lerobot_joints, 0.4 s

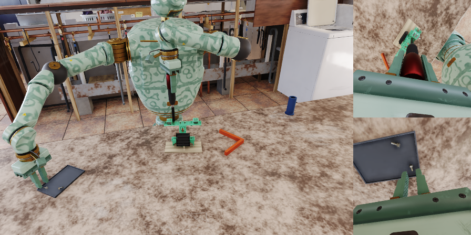R joints 99 56 -125 49 -85 74 -90, 534 -568 793, 0 0 -100, 84 -55 0, 18. L joints 105 5 -74 100 -133 134 -33, 399 -40 1044, 1 0 -100, -98 -18 -1, 36. Torso joints 264. Base. Camera 1249 -181 1392, -86 16 -49, 21 98 -5
{"right_j1.pos": 99.3, "right_j2.pos": 55.6, "right_j3.pos": -125.0, "right_j4.pos": 48.8, "right_j5.pos": -85.4, "right_j6.pos": 74.1, "right_j7.pos": -90.3, "right_grip.pos": 16, "left_j1.pos": 104.6, "left_j2.pos": 4.5, "left_j3.pos": -73.6, "left_j4.pos": 99.5, "left_j5.pos": -133.2, "left_j6.pos": 134.2, "left_j7.pos": -33.3, "left_grip.pos": 33, "t1.pos": 264.2, "forward.pos": 0.0, "left.pos": 0.0, "turn_left.pos": 0.0}

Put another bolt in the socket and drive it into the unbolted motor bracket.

{"right_j1.pos": 97.3, "right_j2.pos": 54.6, "right_j3.pos": -124.3, "right_j4.pos": 46.9, "right_j5.pos": -84.4, "right_j6.pos": 73.3, "right_j7.pos": -91.0, "right_grip.pos": 13, "left_j1.pos": 104.7, "left_j2.pos": 4.5, "left_j3.pos": -73.5, "left_j4.pos": 99.5, "left_j5.pos": -133.2, "left_j6.pos": 134.3, "left_j7.pos": -33.3, "left_grip.pos": 0, "t1.pos": 264.3, "forward.pos": 0.2, "left.pos": 0.0, "turn_left.pos": 0.0}
